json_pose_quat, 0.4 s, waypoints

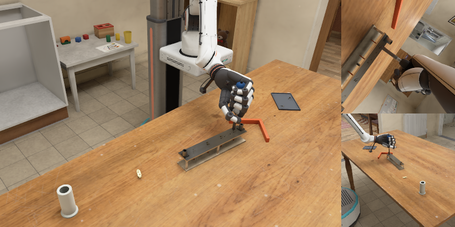R 651 -452 167, 52 -84 -17, 82 55 -17, 0, tips 49 92 145, 30 59 90, 8 56 92, -13 51 85, -30 48 82. Base. Camera 1114 -1167 717, -61 57 -55, 68 73 1
{"arm": {"position": [0.651, -0.452, 0.167], "rotation": [0.535, 0.309, 0.698, -0.361], "gripper": 0.000, "thumb": [0.049, 0.092, 0.145], "index": [0.030, 0.059, 0.090], "middle": [0.008, 0.056, 0.092], "ring": [-0.013, 0.051, 0.085], "little": [-0.030, 0.048, 0.082]}, "base": [0.000, 0.000, 0.000]}

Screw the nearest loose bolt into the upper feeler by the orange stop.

{"arm": {"position": [0.653, -0.453, 0.163], "rotation": [0.533, 0.301, 0.705, -0.358], "thumb": [0.049, 0.092, 0.146], "index": [0.030, 0.062, 0.086], "middle": [0.008, 0.066, 0.086], "ring": [-0.015, 0.060, 0.078], "little": [-0.031, 0.056, 0.071]}}
